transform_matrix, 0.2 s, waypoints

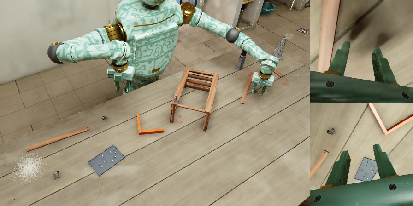R 400 -333 251, 0 0 -100, 71 71 0, 40. L 619 419 35, 0 0 -100, 80 60 0, 38. Base. Camera 1202 -663 1038, -59 37 -72, 53 85 1
right matrix: -0.707 0.707 0.003 0.400 0.707 0.707 0.002 -0.333 -0.001 0.004 -1.000 0.251; gripper: 0.040
left matrix: -0.602 0.799 0.000 0.619 0.799 0.602 0.002 0.419 0.002 0.001 -1.000 0.035; gripper: 0.038
base: 0.000 0.000 0.000

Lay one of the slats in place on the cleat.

left matrix: -0.602 0.799 0.001 0.618 0.799 0.602 0.003 0.417 0.002 0.002 -1.000 0.035
